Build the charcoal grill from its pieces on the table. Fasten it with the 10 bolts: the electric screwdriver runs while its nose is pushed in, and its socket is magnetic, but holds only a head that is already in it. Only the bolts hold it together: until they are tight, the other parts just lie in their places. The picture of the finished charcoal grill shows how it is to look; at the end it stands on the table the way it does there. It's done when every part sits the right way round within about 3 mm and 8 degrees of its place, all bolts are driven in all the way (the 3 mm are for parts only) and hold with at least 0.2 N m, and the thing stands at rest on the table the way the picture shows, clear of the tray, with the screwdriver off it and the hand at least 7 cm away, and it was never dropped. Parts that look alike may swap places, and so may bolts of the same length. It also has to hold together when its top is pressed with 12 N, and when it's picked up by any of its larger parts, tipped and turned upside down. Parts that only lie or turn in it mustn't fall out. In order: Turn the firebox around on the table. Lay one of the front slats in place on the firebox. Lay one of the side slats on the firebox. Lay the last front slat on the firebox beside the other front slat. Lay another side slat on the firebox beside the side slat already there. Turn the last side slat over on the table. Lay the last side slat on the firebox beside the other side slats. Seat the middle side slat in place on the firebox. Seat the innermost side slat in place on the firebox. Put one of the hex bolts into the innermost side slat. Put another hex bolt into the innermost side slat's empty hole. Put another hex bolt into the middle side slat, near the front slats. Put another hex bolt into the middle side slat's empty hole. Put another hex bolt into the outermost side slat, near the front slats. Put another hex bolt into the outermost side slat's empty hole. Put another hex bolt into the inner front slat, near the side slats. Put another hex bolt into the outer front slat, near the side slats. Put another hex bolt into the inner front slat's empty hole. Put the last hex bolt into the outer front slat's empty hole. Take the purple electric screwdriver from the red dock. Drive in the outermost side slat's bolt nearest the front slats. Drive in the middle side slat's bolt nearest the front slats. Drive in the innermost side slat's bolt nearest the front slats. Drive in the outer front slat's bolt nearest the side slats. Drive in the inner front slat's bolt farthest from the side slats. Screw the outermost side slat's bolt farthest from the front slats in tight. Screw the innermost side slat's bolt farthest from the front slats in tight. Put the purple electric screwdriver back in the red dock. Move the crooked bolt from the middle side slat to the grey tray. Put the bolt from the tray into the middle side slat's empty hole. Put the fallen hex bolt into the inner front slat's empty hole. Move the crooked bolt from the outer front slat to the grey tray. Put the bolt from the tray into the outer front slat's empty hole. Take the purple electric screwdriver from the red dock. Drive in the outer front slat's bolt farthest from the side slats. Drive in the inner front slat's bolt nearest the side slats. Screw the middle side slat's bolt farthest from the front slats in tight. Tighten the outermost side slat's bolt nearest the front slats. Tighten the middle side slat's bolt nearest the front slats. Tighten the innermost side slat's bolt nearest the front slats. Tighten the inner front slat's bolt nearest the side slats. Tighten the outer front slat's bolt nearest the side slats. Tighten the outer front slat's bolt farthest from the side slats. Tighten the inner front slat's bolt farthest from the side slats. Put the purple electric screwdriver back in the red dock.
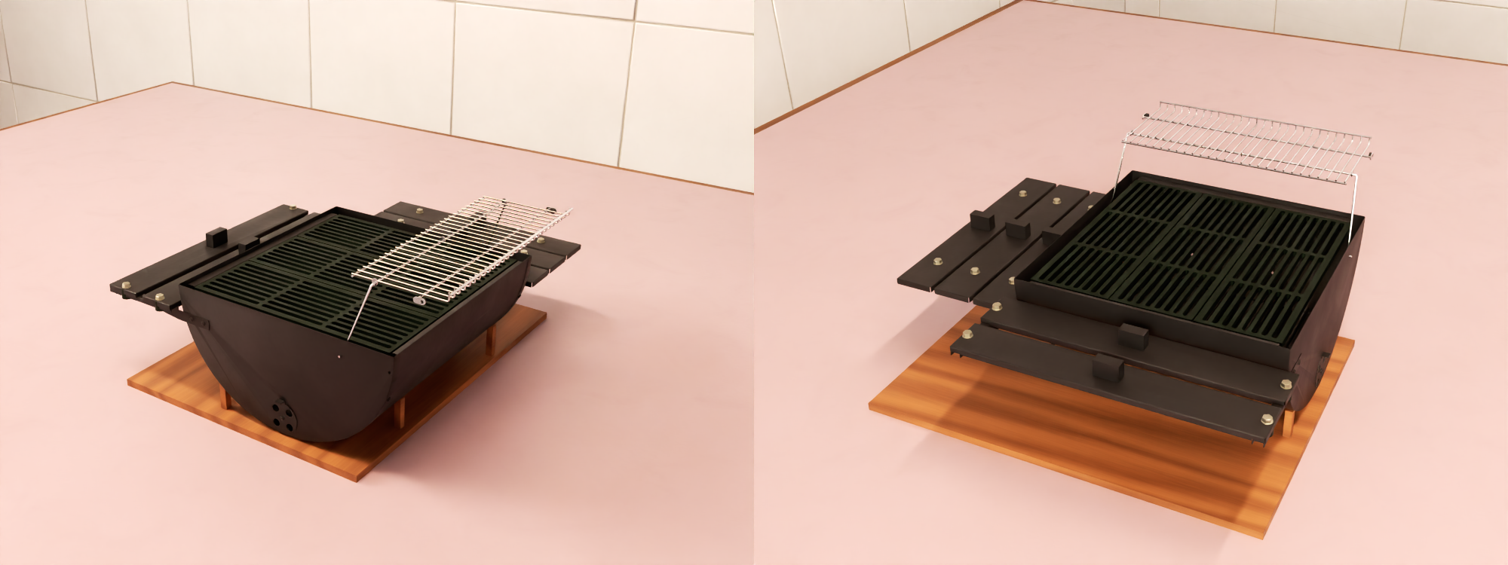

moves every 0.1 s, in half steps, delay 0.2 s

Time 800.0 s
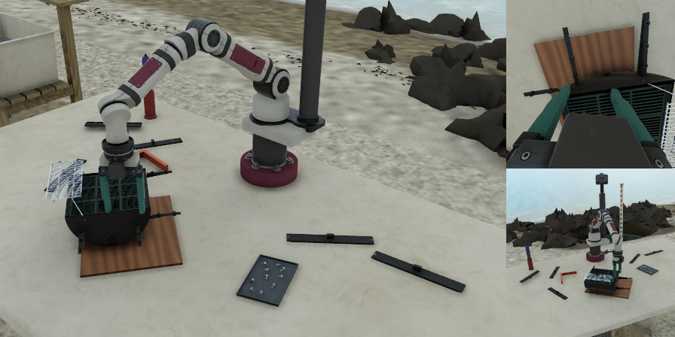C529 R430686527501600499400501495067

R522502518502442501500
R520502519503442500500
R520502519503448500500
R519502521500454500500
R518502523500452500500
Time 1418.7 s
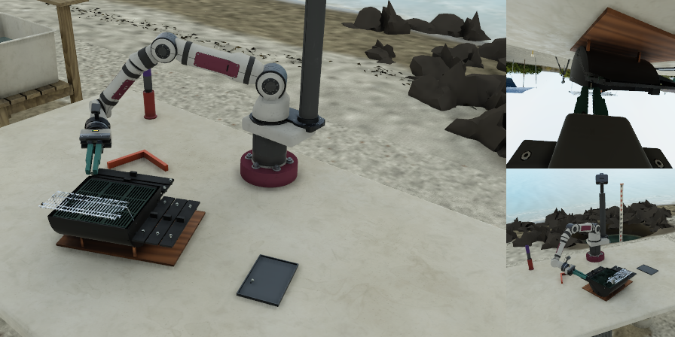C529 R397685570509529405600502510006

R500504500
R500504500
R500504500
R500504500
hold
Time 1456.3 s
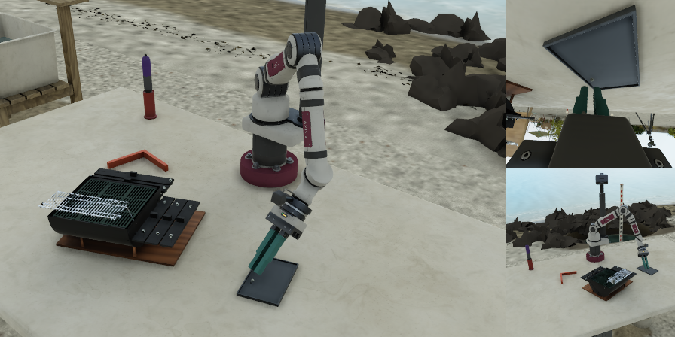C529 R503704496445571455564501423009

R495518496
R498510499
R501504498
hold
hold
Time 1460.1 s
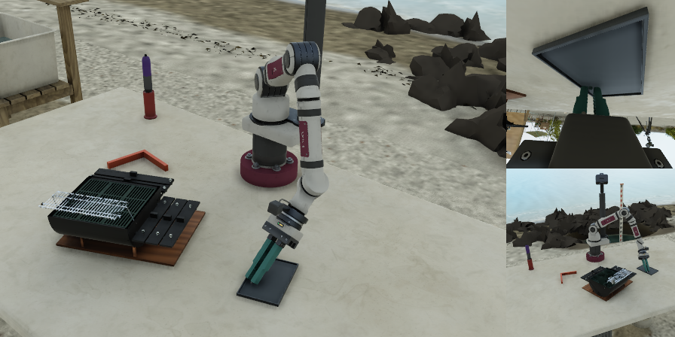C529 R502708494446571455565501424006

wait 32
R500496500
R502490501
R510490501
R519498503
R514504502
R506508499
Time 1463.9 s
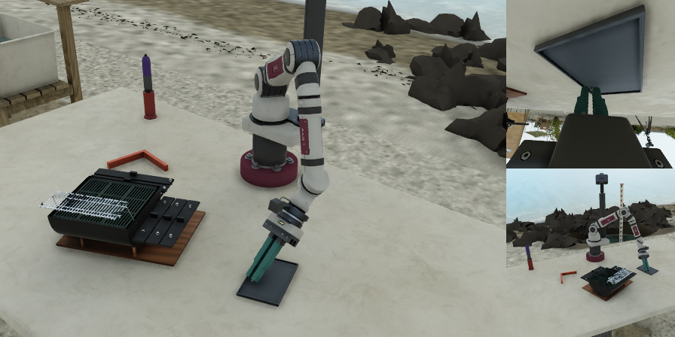C529 R503707494446571455565501424006

hold
R500504500
hold
hold
hold
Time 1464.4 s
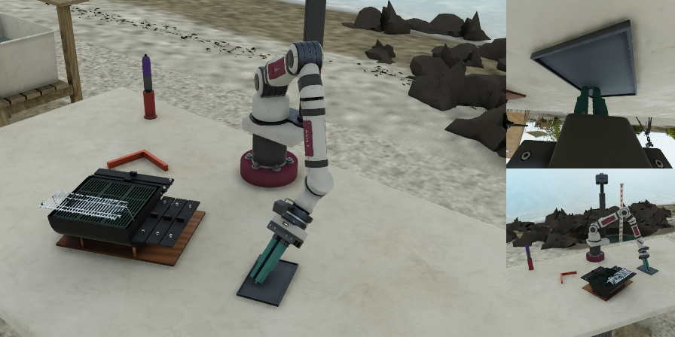C529 R504708495446571455565501424006

hold
hold
R500500500500500500504
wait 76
R500498500
R500488500497506497500
R500478500494516495500
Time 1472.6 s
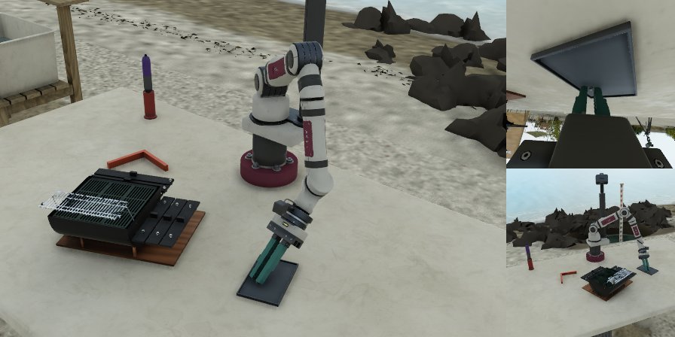C529 R504708495446571455565501424010

R497478500489534488500
R494484501481550482500
R494488501477560478500
R494490501475564477500
R496492502475566477500
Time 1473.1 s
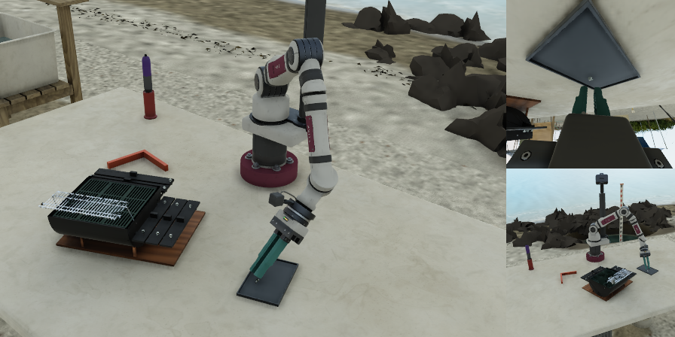C529 R504704495441573465535484408010

R496494502477566478500
R497494500477566478500
R499494502475566477500
R499494502476566475500
R499494502478566476500
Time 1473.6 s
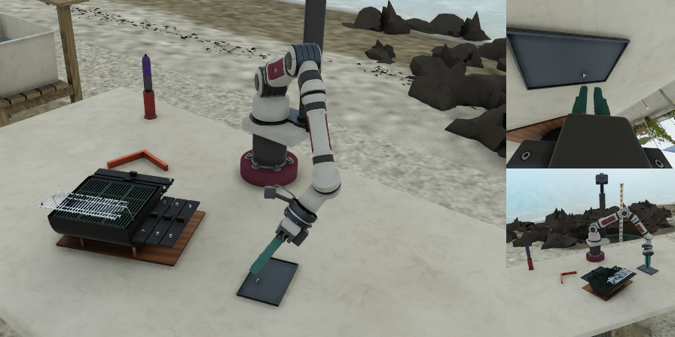C529 R503702495442580484471462412010

R499494502479566475500
R500494500479566475500
R501494498479566475500
R501494498481566473500
R501492498482566472500
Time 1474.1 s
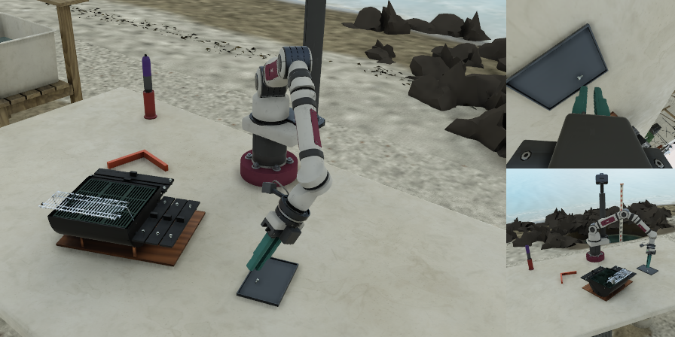C529 R504700495457590499419461456010

R503492497485566472500
R504492495486566470500
R505494494484564469500
R504500493484562469500
R502508494489558470500
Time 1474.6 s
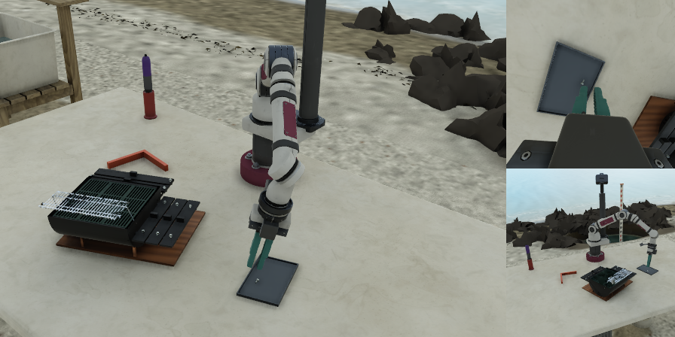C529 R505699494481598504403481511010

R503518497492540478500
R501524498496518489500
R500520500498506496500
hold
hold
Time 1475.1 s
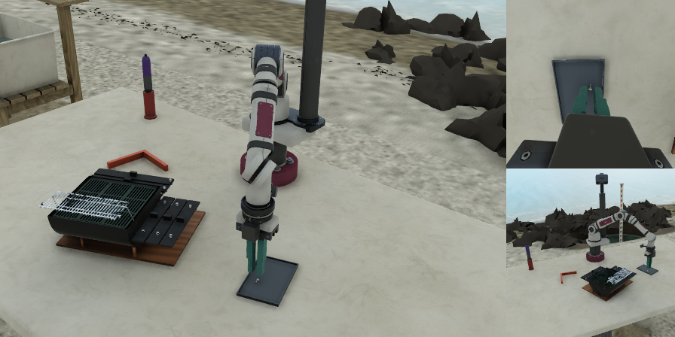C529 R505702493501600500412501547010

hold
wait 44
R502502501
R503506505500502500500
R507514511
R509522518500504500500
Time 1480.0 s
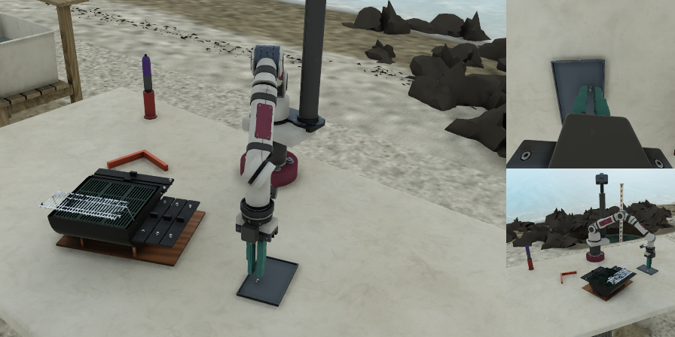C529 R506703493501600499412501547010

R509526518500506500500
R505524512
R502518504
R500512500
R500506500
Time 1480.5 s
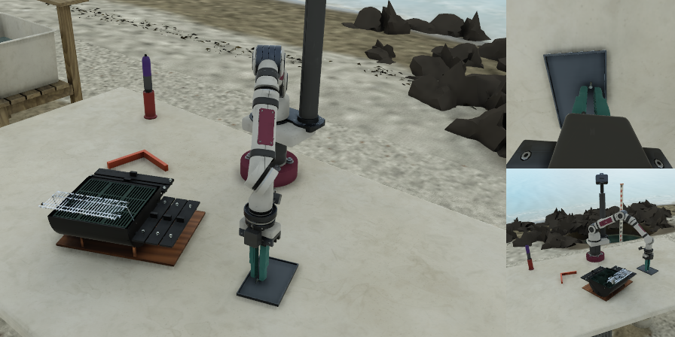C529 R507709496501600499413501550010

hold
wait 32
R500502500
R500504500500500500497
R500502500500500500507
hold
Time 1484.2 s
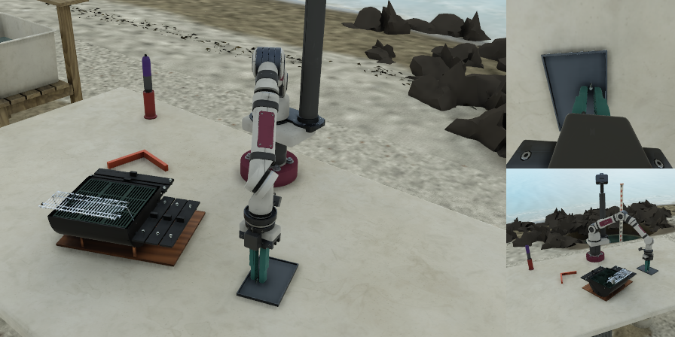C529 R507710496501600499413501550010

R500502500500500500497
hold
hold
hold
hold
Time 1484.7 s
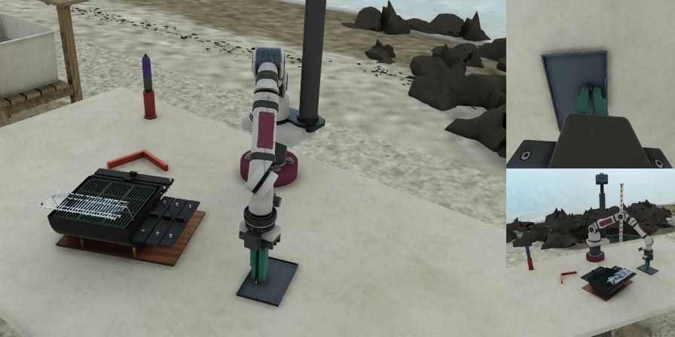C529 R507710496501600499413501550006

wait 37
R500498500
R499482502
R499460502
R493432505501504498500
R486416514504510495500
R469416531506524489500
R450430547511536483500
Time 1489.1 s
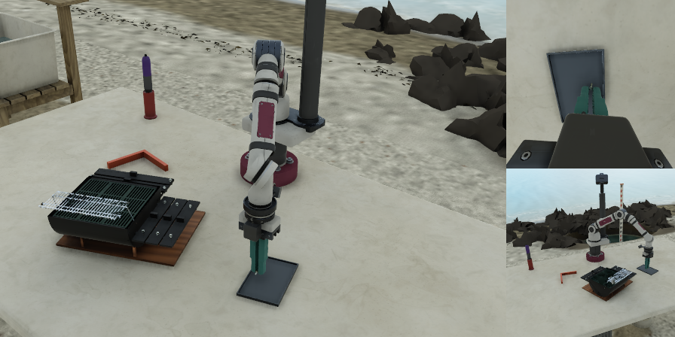C529 R506699497502600499414502551006

R438452563515546479500
R430470569515552476500
R426482571513554475500
R426488571512554473500
R426490571510554472500
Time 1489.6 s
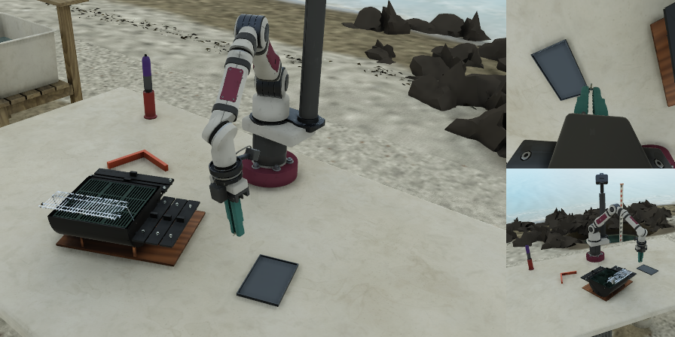C529 R491685511520598504440509580006

R424490569509556471500
R424490569506556471500
R422488568503554471500
R421488567502554470500
R421490564499554470500
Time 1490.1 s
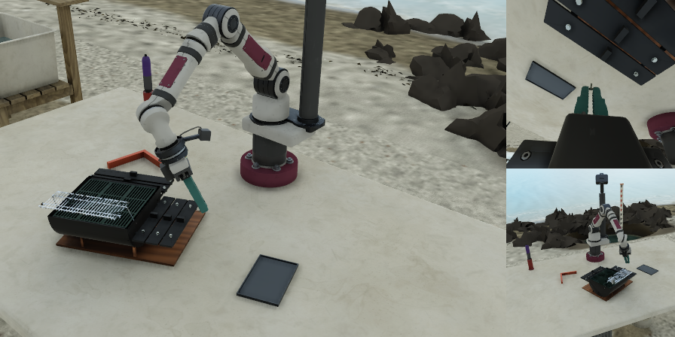C529 R473682527543590495484513598006

R422490563496554471500
R420488561495554472500
R419488563492554472500
R416486563489552473500
R416486563488552474500
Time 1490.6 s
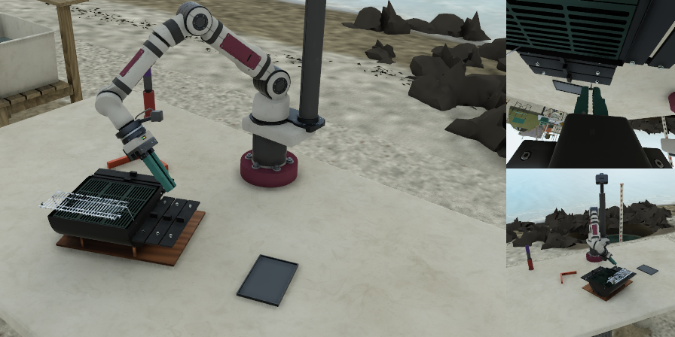C529 R450678545557574464541513591006

R415488562485554474500
R414488563484554476500
R412488565481554479500
R411486564480554481500
R408488564477554481500
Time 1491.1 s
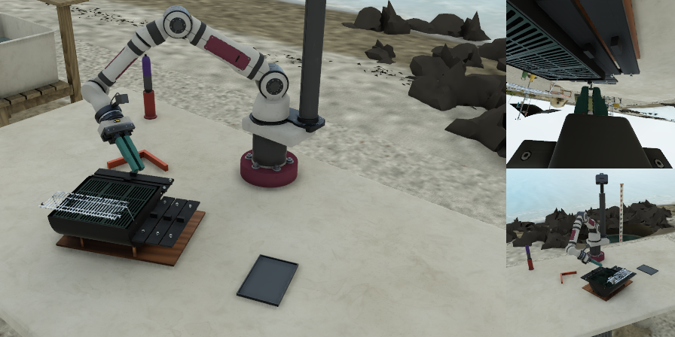C529 R429675560549555432577509563006

R406496563476554482500
R412510559476550485500
R433534543482538490500
R457552524488524495500
R478550508494514498500
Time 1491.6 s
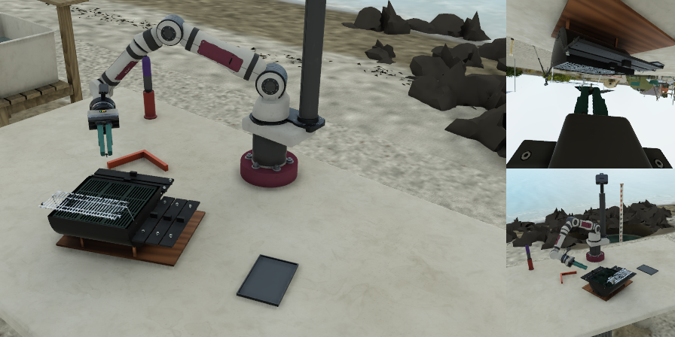C529 R404674578516530406599501517006

R492538501
R497522500
hold
hold
R500500500502500501500
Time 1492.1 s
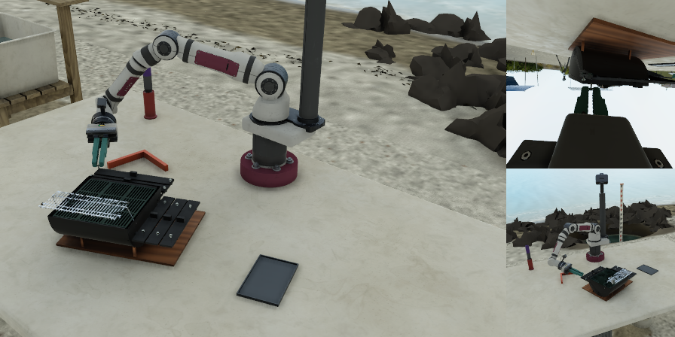C529 R400684579509526404600500509006

hold
hold
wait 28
R500502500502500501500
R498504499
R498504499
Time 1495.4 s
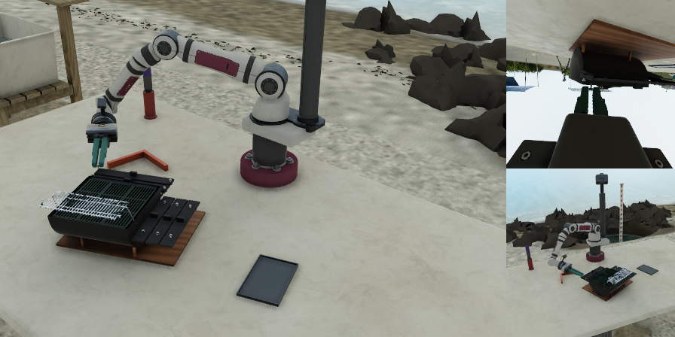C529 R400684579508527404600501509006

R497504500
R499504502
R500504500
R500504500
R500504500
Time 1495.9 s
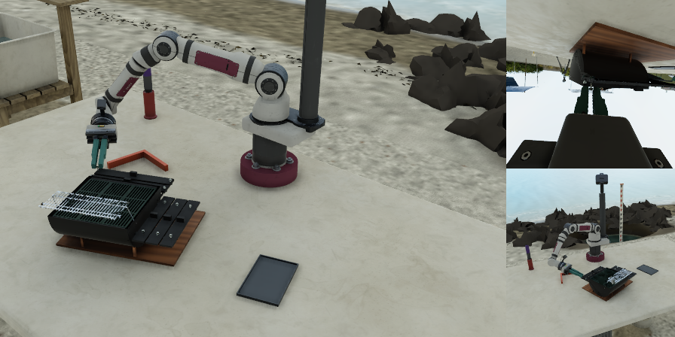C529 R399685579508528404600501509006

R500506500
hold
hold
hold
hold
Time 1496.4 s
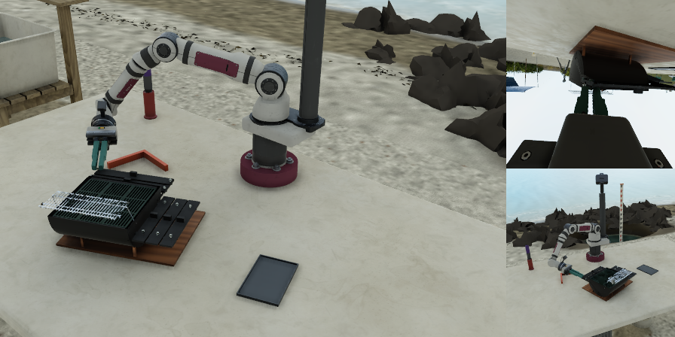C529 R399686579508528404600501509006

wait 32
R500500500499498502500
R500500500497498503500
hold
hold
R502500501
hold
hold
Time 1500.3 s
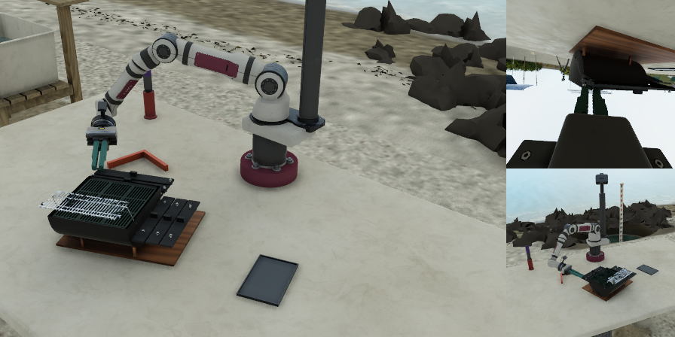C529 R399686579509527404600503510006

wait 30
R500500500502500501500
hold
hold
hold
R500502500
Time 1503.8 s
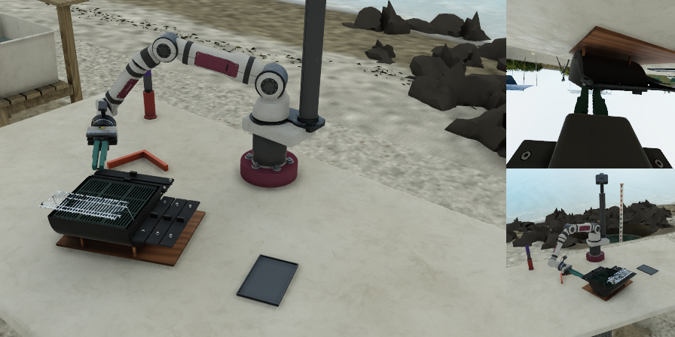C529 R399686579508528404599503510006

R500504500
hold
hold
hold
hold
hold
